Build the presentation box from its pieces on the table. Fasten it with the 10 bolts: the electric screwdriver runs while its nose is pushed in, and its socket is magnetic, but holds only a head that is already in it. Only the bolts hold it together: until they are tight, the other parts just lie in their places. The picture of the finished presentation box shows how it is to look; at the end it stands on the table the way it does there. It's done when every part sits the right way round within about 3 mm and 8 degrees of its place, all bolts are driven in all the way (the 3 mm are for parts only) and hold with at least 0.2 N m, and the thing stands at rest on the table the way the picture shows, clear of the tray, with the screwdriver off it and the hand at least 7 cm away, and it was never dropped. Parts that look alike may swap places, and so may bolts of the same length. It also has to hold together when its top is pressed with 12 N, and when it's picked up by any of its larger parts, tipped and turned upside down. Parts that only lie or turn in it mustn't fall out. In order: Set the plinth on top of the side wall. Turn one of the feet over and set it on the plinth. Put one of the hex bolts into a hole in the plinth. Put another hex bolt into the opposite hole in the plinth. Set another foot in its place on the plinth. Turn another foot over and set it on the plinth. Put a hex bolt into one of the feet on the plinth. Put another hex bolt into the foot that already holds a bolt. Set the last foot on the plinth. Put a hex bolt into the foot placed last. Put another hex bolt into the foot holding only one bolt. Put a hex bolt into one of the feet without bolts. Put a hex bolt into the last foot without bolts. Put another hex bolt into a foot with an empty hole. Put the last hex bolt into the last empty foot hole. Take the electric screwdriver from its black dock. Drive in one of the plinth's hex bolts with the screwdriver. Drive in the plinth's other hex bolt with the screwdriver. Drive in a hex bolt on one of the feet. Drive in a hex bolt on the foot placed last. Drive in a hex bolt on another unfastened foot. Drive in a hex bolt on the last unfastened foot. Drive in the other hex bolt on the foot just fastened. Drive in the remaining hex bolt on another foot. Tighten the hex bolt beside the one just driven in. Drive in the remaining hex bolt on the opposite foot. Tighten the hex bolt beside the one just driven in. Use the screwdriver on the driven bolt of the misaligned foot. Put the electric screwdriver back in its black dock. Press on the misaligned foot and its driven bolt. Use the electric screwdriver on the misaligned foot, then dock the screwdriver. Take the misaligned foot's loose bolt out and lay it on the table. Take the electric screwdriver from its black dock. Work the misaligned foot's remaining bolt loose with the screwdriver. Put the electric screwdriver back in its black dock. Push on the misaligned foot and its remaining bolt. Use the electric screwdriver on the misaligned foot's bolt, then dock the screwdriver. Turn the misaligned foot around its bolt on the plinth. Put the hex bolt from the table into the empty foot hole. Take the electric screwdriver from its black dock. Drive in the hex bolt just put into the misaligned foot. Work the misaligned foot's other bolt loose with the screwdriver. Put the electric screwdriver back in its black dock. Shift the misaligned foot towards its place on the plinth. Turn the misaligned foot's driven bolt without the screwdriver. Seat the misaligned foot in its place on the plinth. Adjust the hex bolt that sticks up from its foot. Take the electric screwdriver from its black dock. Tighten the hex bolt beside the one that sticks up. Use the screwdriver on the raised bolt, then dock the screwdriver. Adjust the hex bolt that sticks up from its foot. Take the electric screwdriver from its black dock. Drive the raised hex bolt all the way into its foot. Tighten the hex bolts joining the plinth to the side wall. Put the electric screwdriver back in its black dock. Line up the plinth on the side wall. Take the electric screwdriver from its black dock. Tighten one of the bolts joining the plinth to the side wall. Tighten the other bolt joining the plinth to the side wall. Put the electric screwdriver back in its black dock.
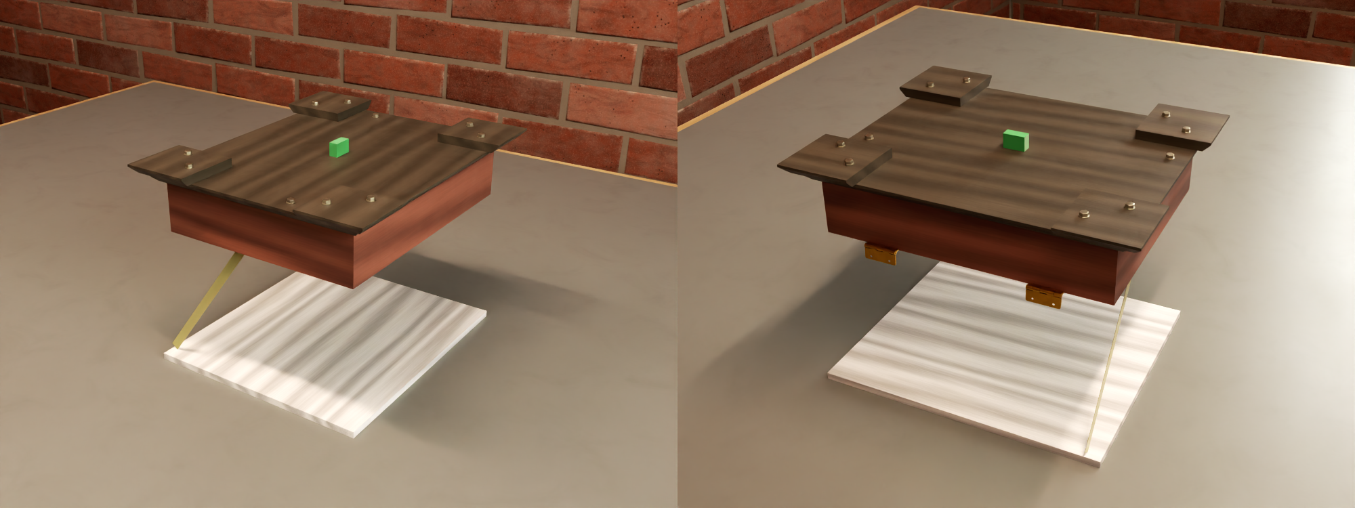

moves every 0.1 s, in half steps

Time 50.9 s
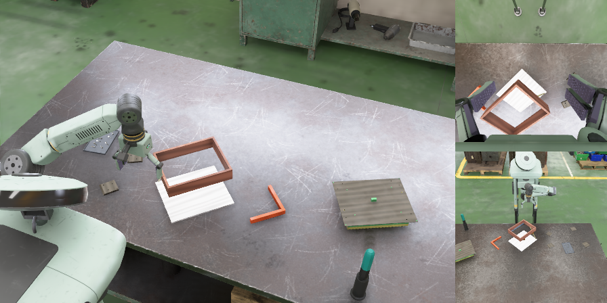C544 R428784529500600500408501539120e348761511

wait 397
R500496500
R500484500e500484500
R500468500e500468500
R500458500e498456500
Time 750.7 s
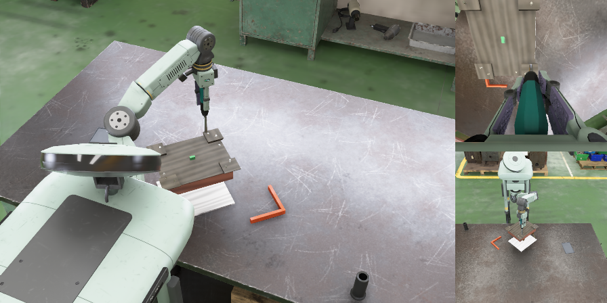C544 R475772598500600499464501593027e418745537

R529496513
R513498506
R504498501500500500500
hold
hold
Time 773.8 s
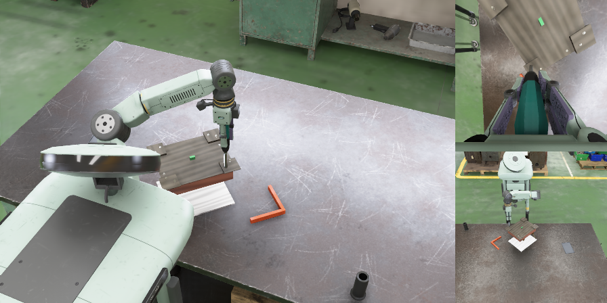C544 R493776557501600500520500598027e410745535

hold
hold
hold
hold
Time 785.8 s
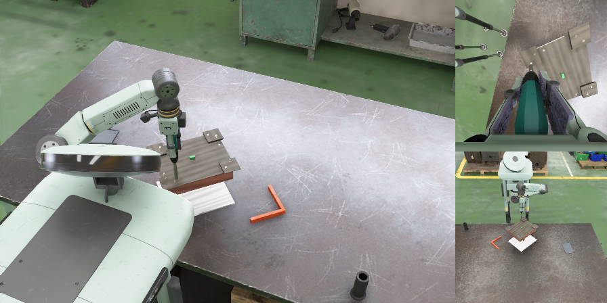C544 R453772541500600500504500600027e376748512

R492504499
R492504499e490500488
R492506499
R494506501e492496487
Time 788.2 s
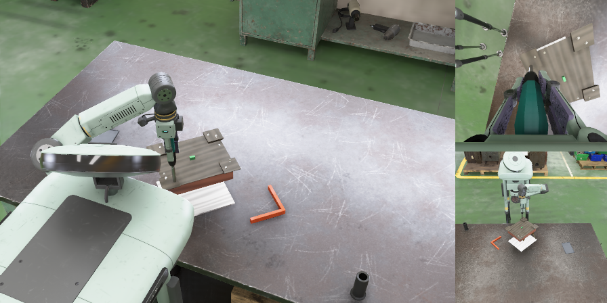C544 R451775541501600499504501600027e373749509

hold
hold
hold
hold
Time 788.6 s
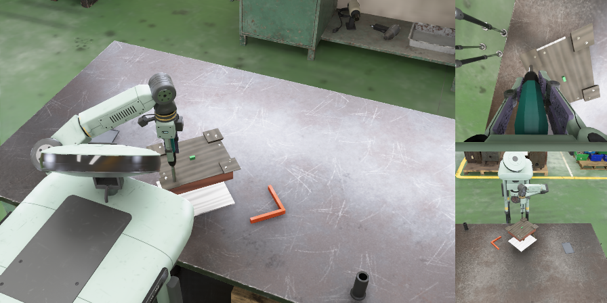C544 R451776541501600500504500600027e373749509

hold
R500506502
hold
hold
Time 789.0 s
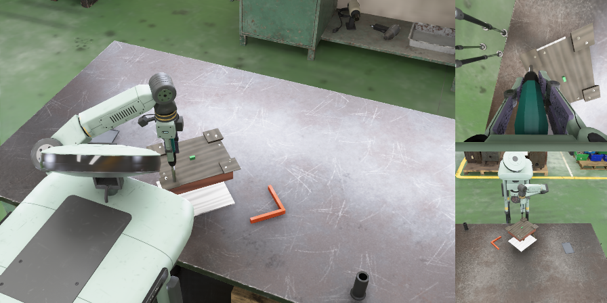C544 R451776541501600499504501600027e373749509

R498506500
hold
R500506500
R500506500
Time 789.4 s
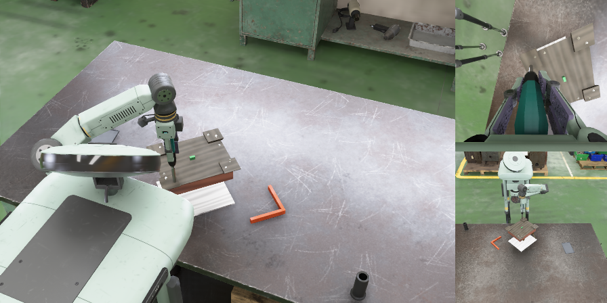C544 R451776541501600499504501600027e373749509

hold
hold
hold
R500500500
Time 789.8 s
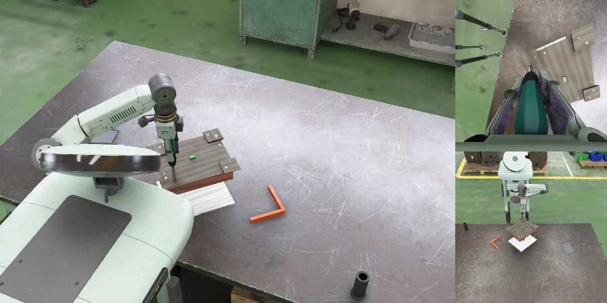C544 R451776541501600500504500600027e373749509

R500498500
R500498500
hold
hold
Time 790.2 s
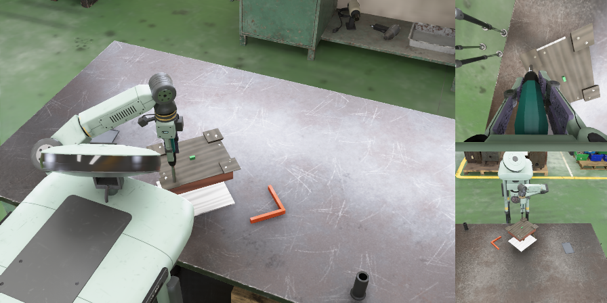C544 R451776541501600500504500600027e373749509

hold
hold
R500508500
R500516500
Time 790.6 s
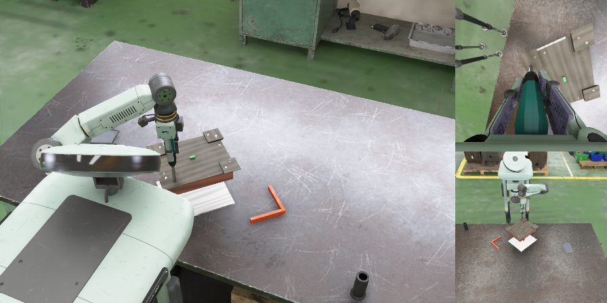C544 R451776541501600500504500600027e373749509

R500516500
R498510502
hold
hold
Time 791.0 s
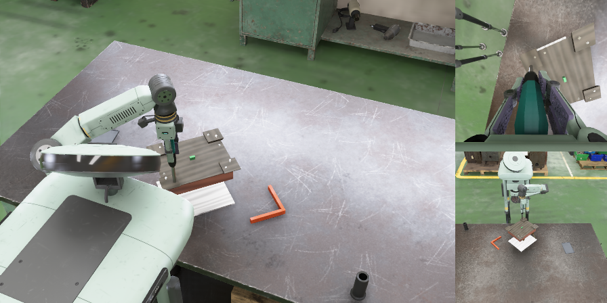C544 R451777541501600499504501600027e373749509

R500508500
hold
hold
hold
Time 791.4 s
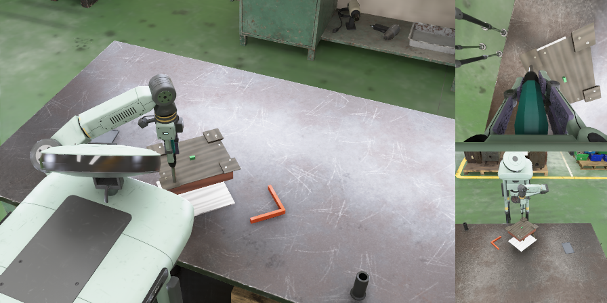C544 R451777541501600500504500600027e373749509

hold
hold
R500504500
R500500500
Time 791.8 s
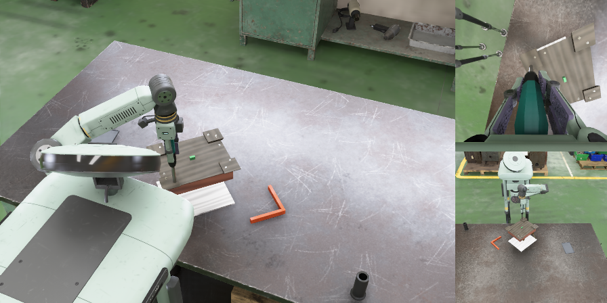C544 R451777541501600500504500600027e373749509

R500494500
R500492500500504500500
R500496500500540500500e500502502
R500498500500582500500e501518516
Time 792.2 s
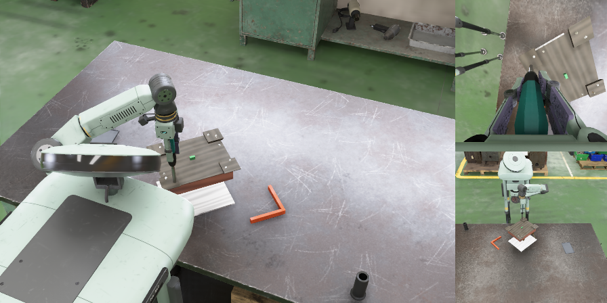C544 R451776541501600499522500597027e373749509

R500498500500608500500e501520518
R500498500500610500500e502510510
R500498500500614500500e501504506
R500498500500612500500e500498500
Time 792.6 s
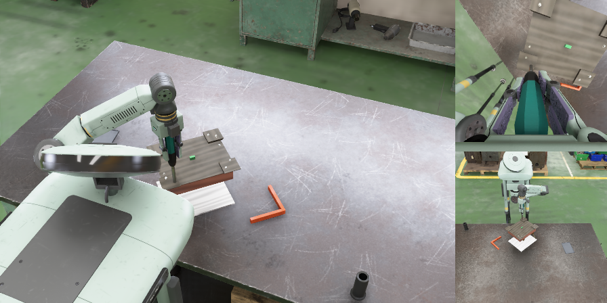C544 R451776541501600499580500561027e373752512

R498498500500610500500e501502504
R498498500500612500500e500500500
R498498500500614500500e500498500
R500498500500612500500e502496498
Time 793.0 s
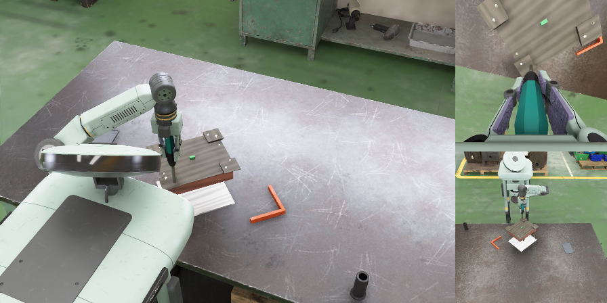C544 R451776541501600498597499476027e374752512

R500498498502612502500e501492496
R500498498502614502500e502496500
R498498500500614502500e500494498
R498498502500612500500e501500504
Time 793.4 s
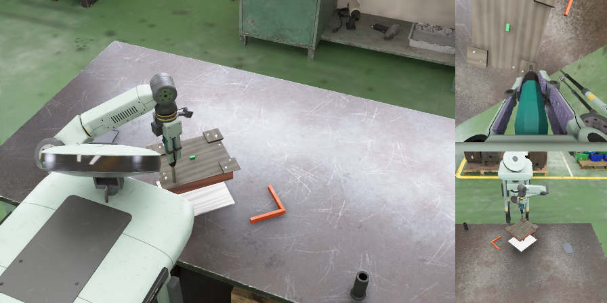C544 R451776541500600499550499413027e374751512

R498498500500612502500e500498500
R500498500502612502500e502496500
R500498500500612502500e502496498
R498498502500612502500e501492496
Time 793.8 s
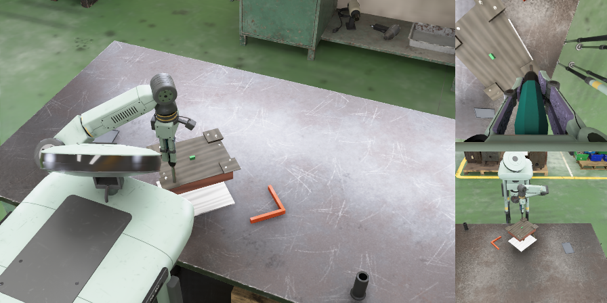C544 R451776541500600499473499404027e374752512

R498498502500614502500e500498498
R498498500502614502500e499496496
R500498500502614502500e500500500
R500498500502614502500e500498498
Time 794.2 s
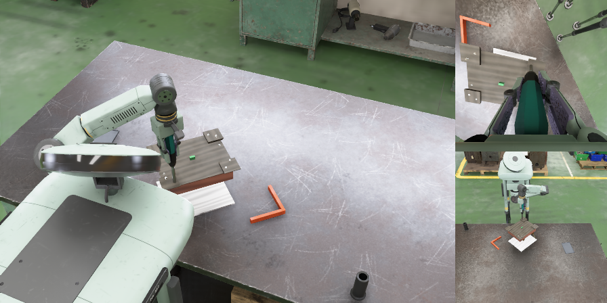C544 R451776541500600500412500452027e373752512

R500498502502614502500e500498498
R500498502502614502500e499496496
R500498500502612500500e499494494
R500498500502614500500e497498496
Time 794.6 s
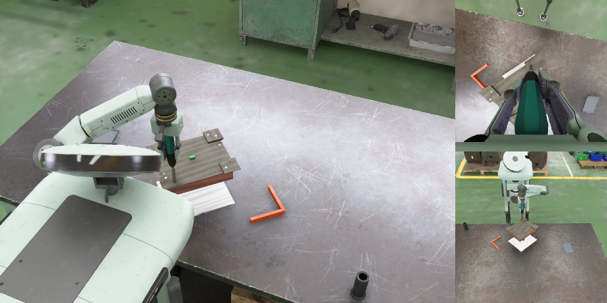C544 R451776541501600500402501521027e373752512

R500498500502612500500e500512510
R500498502502608500500e505534530
R500498502500574500500
R500498502502530500500
